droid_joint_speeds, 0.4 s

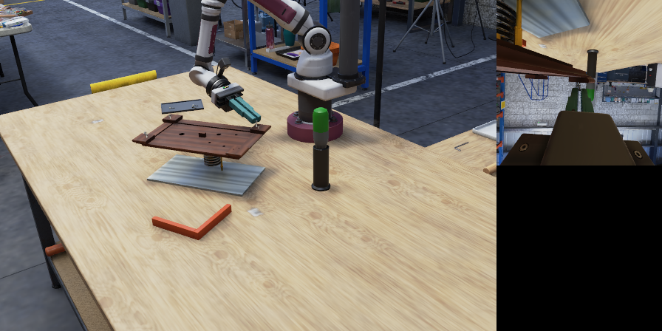R joints 25 44 121 27 96 -15, 275 94 148, -10 95 -29, -99 -10 3, 6. Camera 957 1205 667, -45 -77 -45, -84 53 -6

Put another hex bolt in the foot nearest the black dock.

[0.00, 0.04, -0.01, 0.01, -0.02, -0.02, 1.00]
